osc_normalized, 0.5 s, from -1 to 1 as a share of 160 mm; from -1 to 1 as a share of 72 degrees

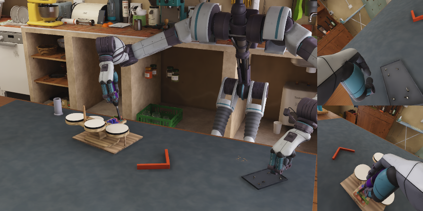R 648 -422 948, -15 19 -97, 97 21 -10, 25, tips 22 36 153, 33 81 154, 9 82 153. L 781 362 830, 0 0 -100, -91 42 0, 0, tips 24 -44 134, 27 -72 136, 9 -54 93. Base. Camera 2017 472 1547, -84 -41 -37, -44 90 0

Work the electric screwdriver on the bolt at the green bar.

[0.003, -0.004, -0.001, 0.018, -0.042, 0.193, 0.83, 0.000, 0.000, 0.000, 0.000, 0.000, 0.000, 0.000, 0.000, 0.000, 0.000, 0.000, 0.000, 0.000, 0.000, 0.000, 1.00, 0.000, 0.000, 0.000, 0.000, 0.000, 0.000, 0.000, 0.000, 0.000, 0.000, 0.000, 0.000]
